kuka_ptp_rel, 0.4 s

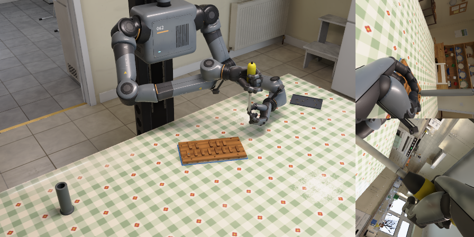R joints 43 29 -55 103 -20 -33 -12, 646 83 273, 99 1 -11, 0 99 10, 0, tips 38 57 105, 24 36 71, 6 36 70, -12 32 64. L joints 15 12 6 87 92 -78 47, 572 99 109, -26 -94 24, -79 35 50, 0, tips 18 -41 107, 24 -52 109, 6 -44 69, -13 -41 61. Torso joints 597. Base. Camera 1553 -823 950, -72 43 -55, 52 86 -2

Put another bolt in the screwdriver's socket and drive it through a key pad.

R: PTP_REL {A1 5.75, A2 0.19, A3 -4.12, A4 -0.53, A5 5.27, A6 -4.85, A7 -3.75}
L: GRIP(0.2)
